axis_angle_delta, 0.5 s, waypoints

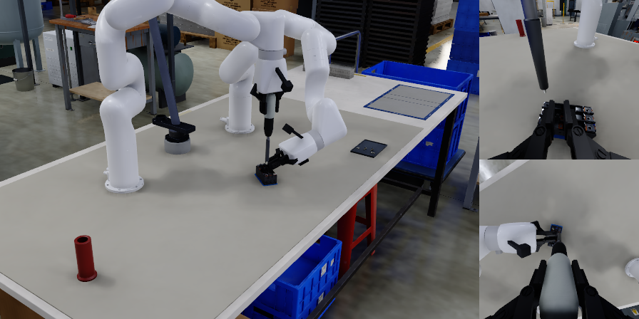R 429 -39 280, 2 -1 -100, -42 -91 0, 36. L 431 5 66, -47 -81 -34, -87 50 0, 13. Camera 1234 -1352 788, -52 75 -41, 82 58 2

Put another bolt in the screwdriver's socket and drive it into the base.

right position: 0.0 -0.1 -1.8; rotation: -0.28 0.95 0.12 0.1; gripper: 0.0
left position: 0.0 -0.2 -0.4; rotation: -0.94 0.03 -0.33 0.3
